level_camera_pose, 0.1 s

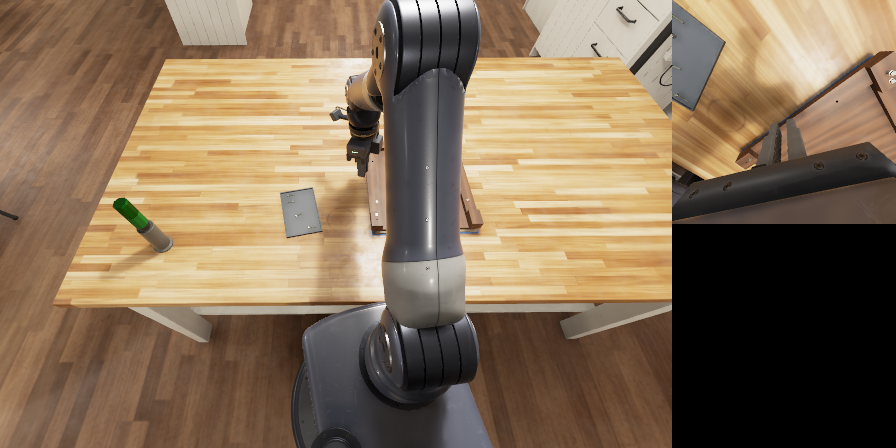R 72 642 554, 6 99 -9, 39 6 92, 11. Base. Camera 1480, 0 86 51, 100 0 0
R518660388506599491539506592011 B500500500

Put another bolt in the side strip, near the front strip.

R507660386520597487525508596011
